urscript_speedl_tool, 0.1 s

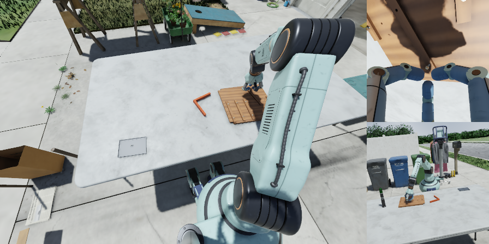R 438 598 573, 32 94 14, -79 18 59, 13, tips 0 -15 132, 13 7 133, -12 7 132. Base. Head -14 62. Camera 650, 0 88 47, 100 0 0

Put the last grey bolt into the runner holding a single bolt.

speedl(in_tool([0.157, 0.087, -0.061, -0.03, 0.05, -0.43]), a=5)
rq_move(231)
set_thumb([0.000, 0.000, 0.000])
set_index([0.000, 0.000, 0.000])
set_middle([0.000, 0.000, 0.000])
set_base([0.000, 0.000, 0.00])
set_head([0.00, 0.00])
